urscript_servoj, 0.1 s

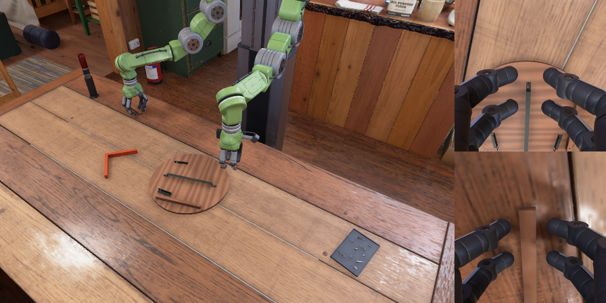R joints 33 -6 37 56 33 -105 12, 418 -418 774, 0 0 -100, 98 -21 0, 33, tips 18 -25 146, 18 23 146, -18 24 146, -18 -25 146. L joints 6 14 45 42 43 -125 -124, 587 258 918, 0 1 -100, 95 32 0, 23, tips 18 19 146, 18 -20 147, -18 -20 146, -18 20 147. Torso joints 784. Base. Camera 1262 704 1710, -61 -42 -68, -56 83 0
servoj([0.5786, -0.1107, 0.6494, 0.9821, 0.5778, -1.8378, 0.2079]) # right
rq_move(189) # right
set_thumb([0.018, -0.025, 0.146]) # right
set_index([0.018, 0.023, 0.146]) # right
set_middle([-0.018, 0.024, 0.146]) # right
set_ring([-0.018, -0.025, 0.146]) # right
servoj([0.1132, 0.2368, 0.7815, 0.7391, 0.7549, -2.1881, -2.1570]) # left
rq_move(208) # left
set_thumb([0.018, 0.019, 0.146]) # left
set_index([0.018, -0.020, 0.147]) # left
set_middle([-0.018, -0.020, 0.146]) # left
set_ring([-0.018, 0.020, 0.147]) # left
set_torso([0.784])
set_base([0.000, 0.000, 0.0000])

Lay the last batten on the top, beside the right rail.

servoj([0.5794, -0.1061, 0.6398, 0.9752, 0.5757, -1.8263, 0.2021]) # right
rq_move(204) # right
set_thumb([0.018, -0.021, 0.146]) # right
set_index([0.018, 0.019, 0.146]) # right
set_middle([-0.018, 0.020, 0.146]) # right
set_ring([-0.018, -0.021, 0.146]) # right
servoj([0.1123, 0.2387, 0.7808, 0.7378, 0.7544, -2.1880, -2.1563]) # left
rq_move(207) # left
set_index([0.018, -0.020, 0.146]) # left
set_ring([-0.018, 0.019, 0.147]) # left
set_base([0.000, 0.000, 0.0002])
